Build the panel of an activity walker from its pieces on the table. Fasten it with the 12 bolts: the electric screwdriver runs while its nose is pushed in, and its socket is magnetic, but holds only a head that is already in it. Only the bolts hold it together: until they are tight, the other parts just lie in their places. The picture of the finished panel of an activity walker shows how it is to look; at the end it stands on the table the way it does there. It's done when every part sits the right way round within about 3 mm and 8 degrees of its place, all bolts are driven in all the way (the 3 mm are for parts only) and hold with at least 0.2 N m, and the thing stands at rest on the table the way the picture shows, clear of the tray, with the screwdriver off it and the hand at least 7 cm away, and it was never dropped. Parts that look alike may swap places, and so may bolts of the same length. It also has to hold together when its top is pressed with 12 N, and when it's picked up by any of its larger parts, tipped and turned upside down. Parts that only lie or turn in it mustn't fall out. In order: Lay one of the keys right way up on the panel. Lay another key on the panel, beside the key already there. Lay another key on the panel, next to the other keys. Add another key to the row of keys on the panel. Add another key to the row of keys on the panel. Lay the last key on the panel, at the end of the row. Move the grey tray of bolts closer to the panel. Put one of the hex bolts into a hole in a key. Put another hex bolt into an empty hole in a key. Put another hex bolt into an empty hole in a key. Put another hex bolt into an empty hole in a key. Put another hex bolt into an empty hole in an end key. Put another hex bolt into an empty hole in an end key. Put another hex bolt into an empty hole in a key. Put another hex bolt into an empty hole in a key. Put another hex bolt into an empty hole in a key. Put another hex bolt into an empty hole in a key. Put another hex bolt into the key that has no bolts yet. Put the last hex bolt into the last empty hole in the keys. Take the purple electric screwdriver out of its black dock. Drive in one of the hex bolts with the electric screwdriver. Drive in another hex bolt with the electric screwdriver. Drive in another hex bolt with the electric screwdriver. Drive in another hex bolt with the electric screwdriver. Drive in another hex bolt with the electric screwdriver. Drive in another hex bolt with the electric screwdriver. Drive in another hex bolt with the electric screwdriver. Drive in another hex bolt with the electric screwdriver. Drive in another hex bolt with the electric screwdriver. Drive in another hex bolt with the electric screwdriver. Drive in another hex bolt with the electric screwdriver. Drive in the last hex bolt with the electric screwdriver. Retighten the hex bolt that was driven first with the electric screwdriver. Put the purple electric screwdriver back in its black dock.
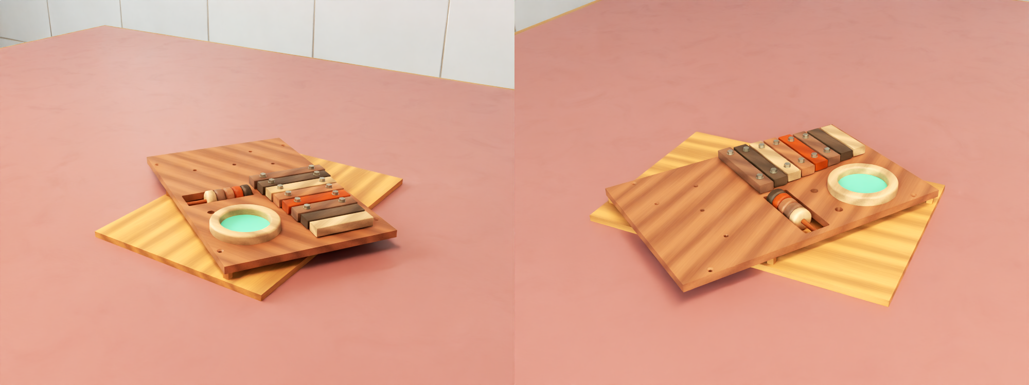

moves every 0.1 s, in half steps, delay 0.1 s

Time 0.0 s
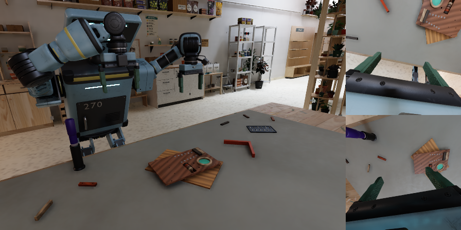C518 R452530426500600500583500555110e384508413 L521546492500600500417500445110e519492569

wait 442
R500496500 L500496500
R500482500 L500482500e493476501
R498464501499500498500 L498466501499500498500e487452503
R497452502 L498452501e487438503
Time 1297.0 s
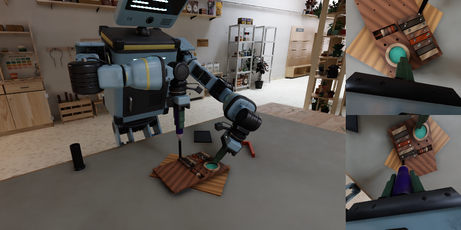C518 R504570433501600499538499408035e433514402 L539607423447584506512500599000e560548495

hold
hold
hold
hold
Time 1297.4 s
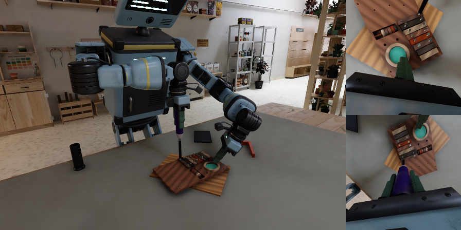C518 R504570433501600499538499408035e433514402 L539607423447584506512500599000e560548495

hold
hold
hold
hold
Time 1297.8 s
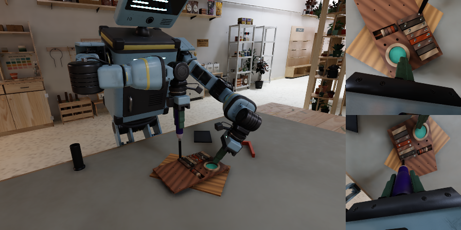C518 R504570433501600499538499408035e433514402 L539607423447584506512500599000e560548495

R502500499
hold
hold
hold
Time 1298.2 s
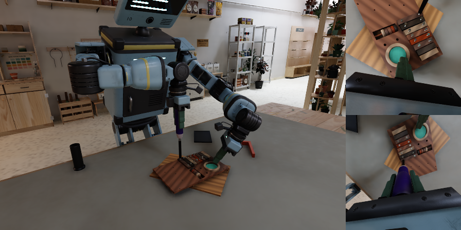C518 R504570433501600499538499408035e433514402 L539607423447584506512500599000e560548495

hold
hold
hold
hold
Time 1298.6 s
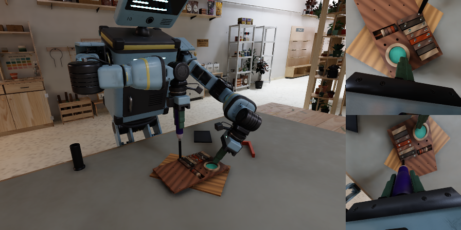C518 R504570433501600499538499408035e433514402 L539607423447584506512500599000e560548495

hold
hold
hold
hold
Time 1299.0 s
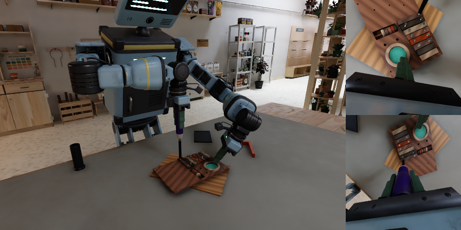C518 R504570433501600499538499408035e433514402 L539607423447584506512500599000e560548495

hold
hold
hold
hold
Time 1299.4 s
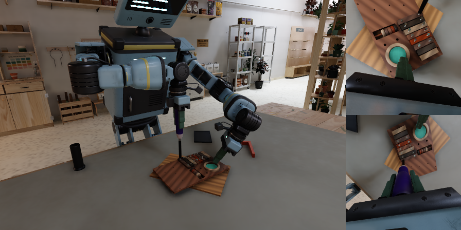C518 R504570433501600499538499408035e433514402 L539607423447584506512500599000e560548495

hold
hold
hold
hold
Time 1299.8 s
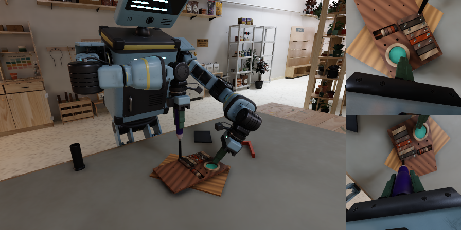C518 R504570433501600499538499408035e433514402 L539607423447584506512500599000e560548495

hold
hold
hold
hold
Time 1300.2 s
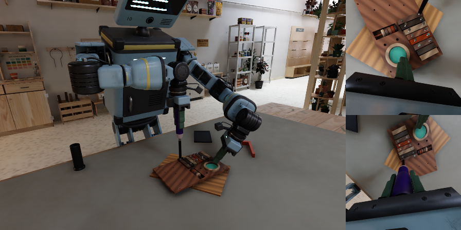C518 R504570433501600499538499408035e433514402 L539607423447584506512500599000e560548495

hold
hold
hold
hold
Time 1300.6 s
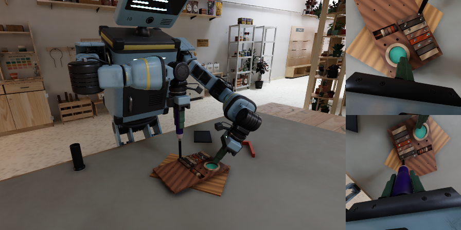C518 R504570433501600499538499408035e433514402 L539607423447584506512500599000e560548495

hold
hold
hold
hold
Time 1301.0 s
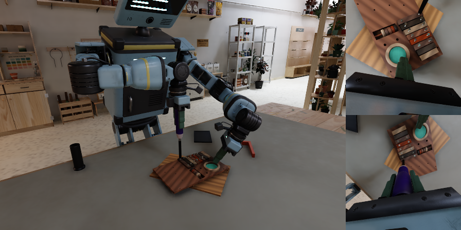C518 R504570433501600499538499408035e433514402 L539607423447584506512500599000e560548495

hold
hold
hold
R502502499
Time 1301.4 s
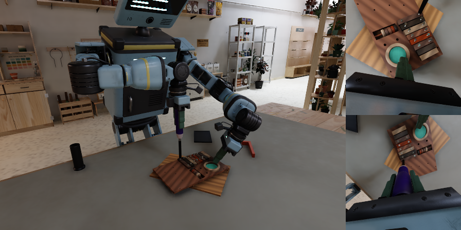C518 R504570433501600499538499408035e433514402 L539607423447584506512500599000e560548495

hold
hold
hold
hold
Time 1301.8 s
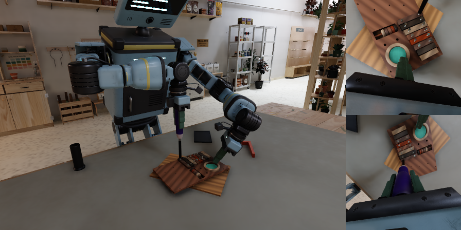C518 R504570433501600499538499408035e433515402 L539607423447585506512500599000e560548495

hold
hold
hold
hold
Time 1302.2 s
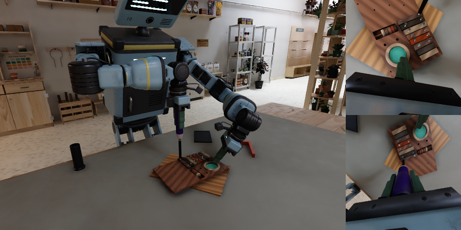C518 R504570433501600499538499408035e433515402 L539607423447585506512500599000e560548495

hold
hold
hold
hold
